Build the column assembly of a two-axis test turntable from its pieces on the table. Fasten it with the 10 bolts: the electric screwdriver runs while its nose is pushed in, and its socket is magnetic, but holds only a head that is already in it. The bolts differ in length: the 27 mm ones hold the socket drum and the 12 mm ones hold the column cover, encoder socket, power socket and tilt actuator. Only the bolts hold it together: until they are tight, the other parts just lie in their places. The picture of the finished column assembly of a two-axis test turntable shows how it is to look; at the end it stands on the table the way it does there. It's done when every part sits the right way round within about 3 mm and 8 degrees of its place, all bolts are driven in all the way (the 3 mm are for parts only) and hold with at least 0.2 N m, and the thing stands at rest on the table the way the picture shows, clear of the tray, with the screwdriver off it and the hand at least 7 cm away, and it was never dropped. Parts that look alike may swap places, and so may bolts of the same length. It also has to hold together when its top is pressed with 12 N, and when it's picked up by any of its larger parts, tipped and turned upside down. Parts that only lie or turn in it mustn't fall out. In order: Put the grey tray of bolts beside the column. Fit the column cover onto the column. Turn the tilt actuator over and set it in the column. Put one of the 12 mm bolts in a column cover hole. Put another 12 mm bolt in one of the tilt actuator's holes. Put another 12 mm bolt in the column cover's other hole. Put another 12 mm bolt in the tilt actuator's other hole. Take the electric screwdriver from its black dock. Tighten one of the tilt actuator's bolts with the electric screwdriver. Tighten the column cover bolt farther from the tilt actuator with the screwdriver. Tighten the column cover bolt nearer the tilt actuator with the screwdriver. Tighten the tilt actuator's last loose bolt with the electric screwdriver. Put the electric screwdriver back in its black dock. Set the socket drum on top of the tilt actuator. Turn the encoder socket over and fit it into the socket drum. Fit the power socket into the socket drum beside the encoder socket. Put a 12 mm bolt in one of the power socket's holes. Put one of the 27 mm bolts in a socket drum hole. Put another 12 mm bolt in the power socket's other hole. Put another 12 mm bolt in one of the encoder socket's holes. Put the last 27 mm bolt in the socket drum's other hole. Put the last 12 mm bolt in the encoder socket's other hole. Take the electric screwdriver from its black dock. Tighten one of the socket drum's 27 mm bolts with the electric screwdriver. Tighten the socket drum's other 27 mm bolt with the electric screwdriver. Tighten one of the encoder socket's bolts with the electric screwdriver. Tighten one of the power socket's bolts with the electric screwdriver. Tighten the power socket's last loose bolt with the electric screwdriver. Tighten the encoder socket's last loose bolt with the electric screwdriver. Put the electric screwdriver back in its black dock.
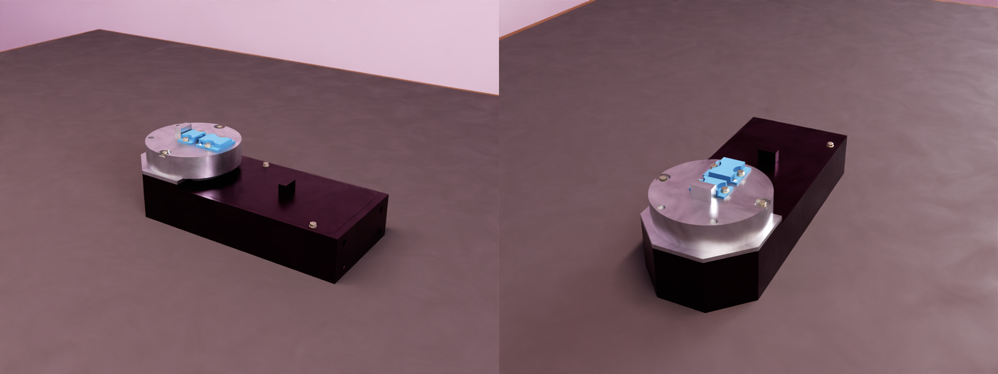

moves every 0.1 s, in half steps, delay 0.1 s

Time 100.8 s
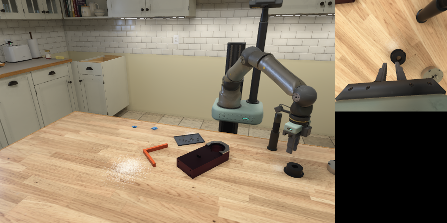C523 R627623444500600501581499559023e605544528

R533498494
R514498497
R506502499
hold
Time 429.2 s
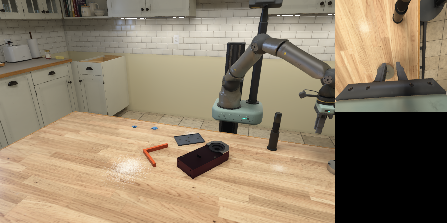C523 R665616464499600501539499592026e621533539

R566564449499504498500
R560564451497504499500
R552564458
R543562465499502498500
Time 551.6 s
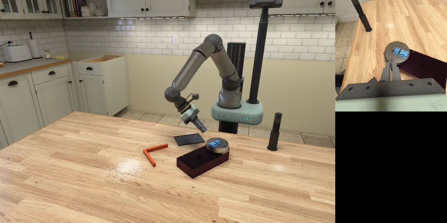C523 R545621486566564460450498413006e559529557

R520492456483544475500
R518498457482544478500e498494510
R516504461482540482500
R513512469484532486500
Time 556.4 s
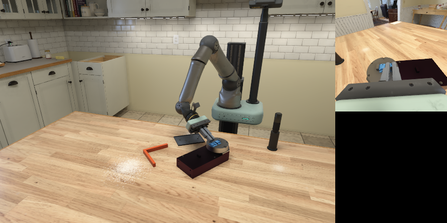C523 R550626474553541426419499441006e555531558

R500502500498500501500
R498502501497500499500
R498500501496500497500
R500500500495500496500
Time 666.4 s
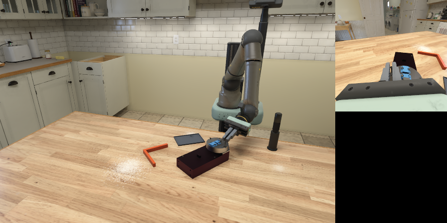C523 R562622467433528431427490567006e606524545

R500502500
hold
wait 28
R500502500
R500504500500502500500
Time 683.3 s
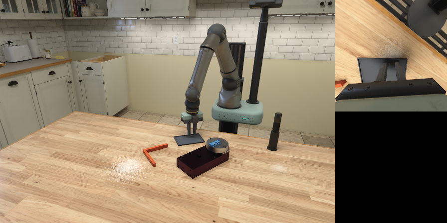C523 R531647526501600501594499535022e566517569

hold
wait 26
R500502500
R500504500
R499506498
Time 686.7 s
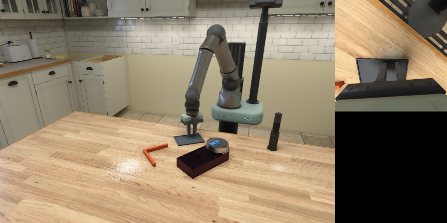C523 R531649526500600500593500536022e565518568

hold
hold
R500502500500500500478
hold
hold
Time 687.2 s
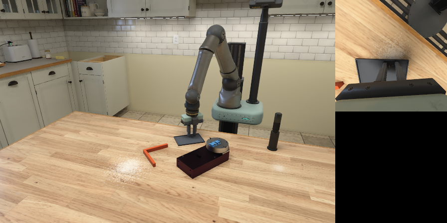C523 R531649526500600501593499535014e565518568

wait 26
R502500499
R502498499
R502496495
R504496491
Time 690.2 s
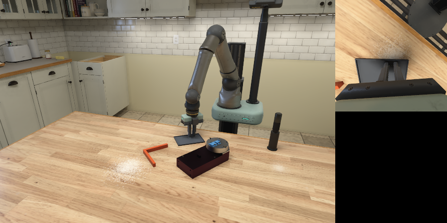C523 R532649526500600501593499535014e565518568

R505498493500498500500
R503502496
R501504497
hold
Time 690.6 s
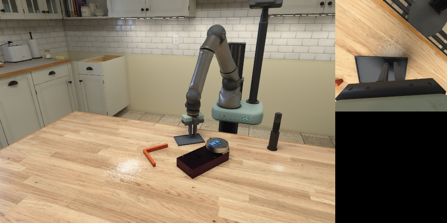C523 R532649525501600501593499536014e565519567

hold
hold
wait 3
R500500500500500500514
R500500500500500500508
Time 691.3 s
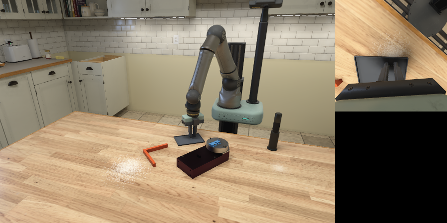C523 R532649525500600501593499536028e565519567

hold
hold
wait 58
R498496501
R498492501500496500500
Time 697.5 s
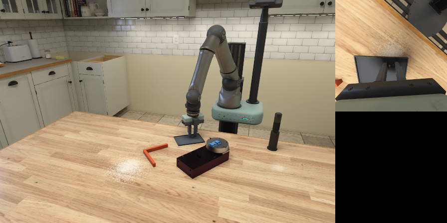C523 R532649525501600501593499536022e566519567

R500490500500490500500
R500492500500484500500
R500492500500478500500
R497494499499472498500
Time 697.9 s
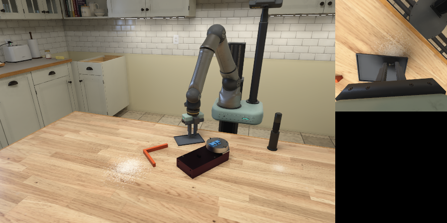C523 R532647525500600501589499545022e566518569

R497494499497466499500
R497496499497462499500
R499496498499462498500
R497498499499460498500
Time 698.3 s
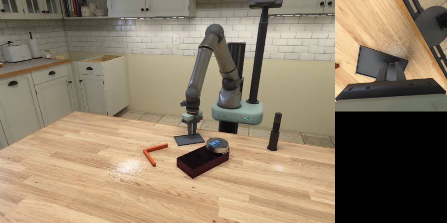C523 R532646524501600500571499570022e563517572

R497496499499458498500
R497496499499458498491
R497496499499456498500
R497496499499454498500
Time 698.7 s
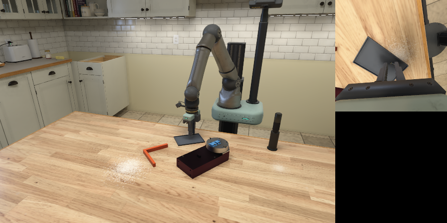C523 R531645524503600499548499588013e560518575

R497496499499454498500
R497496499499452498500
R497496499499450498500
R497498499501450497500
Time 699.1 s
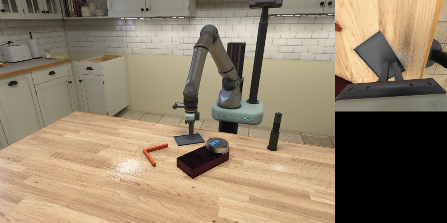C523 R530644524504600500513500599013e556519578

R497498499501450497500
R496502497499454498500
R497506499499464498500
R497510499502474499500
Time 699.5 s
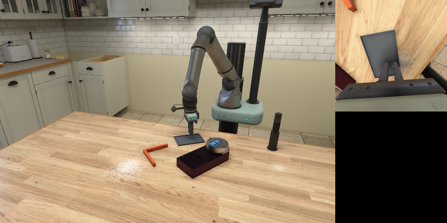C523 R530645523506600502474500596013e552521579

R497510499502482499500
R499510498500492500500
R500508500500498500500
R500506500
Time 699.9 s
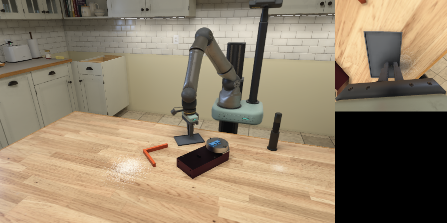C523 R530647523506600503465499594013e551522578

R500504500
hold
hold
hold
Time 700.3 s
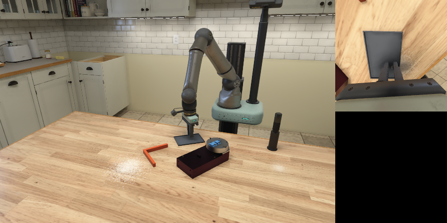C523 R530647523506600503465499594013e550523578

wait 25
R500502500498498501500
R498506501
R499506503500498500500
R501508502
R502508499500498500500
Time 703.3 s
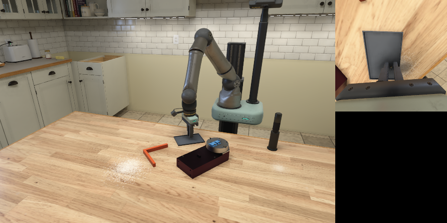C523 R530649523505600503464499593013e550523578

R499506498
hold
R500500500
R500500500500500500487
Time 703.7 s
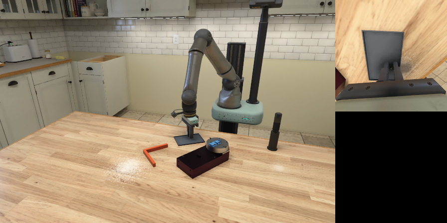C523 R530649523505600503463500593013e549524577

hold
hold
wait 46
R500498500
R500494500
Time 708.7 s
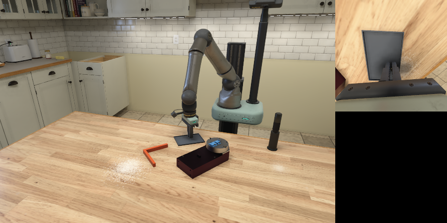C523 R530649523505600503463500593006e550524578

R502488499500506500500
R503480496499514503500
R504476494499524507500
R505472493498534510500
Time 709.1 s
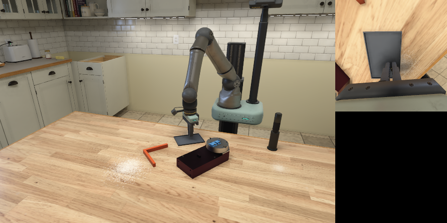C523 R530645522503600502474499596006e553521578

R506472490499542512500
R507476487500548513500
R507478487501552515500
R509480487501552515500
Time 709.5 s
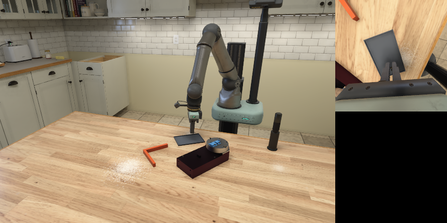C523 R531640520493600502510499599006e564516575

R509480487503552514500
R509482487505552513500
R509482487507552514500
R511486486509552513500
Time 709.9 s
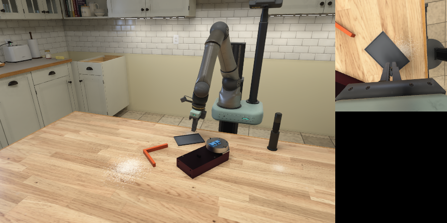C523 R534635517485598510549499587006e572515569

R511486486508552512500
R511486486510554511500
R512486485512554510500
R512488485512552510500
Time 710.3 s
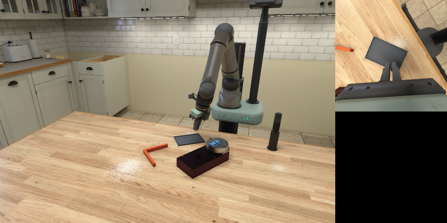C523 R536632513484595526583498556006e576517562

R513488486513552507500
R512490485513552504500
R512490485513552504500
R512488485513552504500
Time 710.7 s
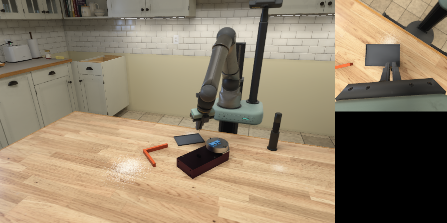C523 R539629511492592539597498524006e576523553

R513488482514552502500
R513490482515552499500
R513492482514552497500
R513492482514552497500
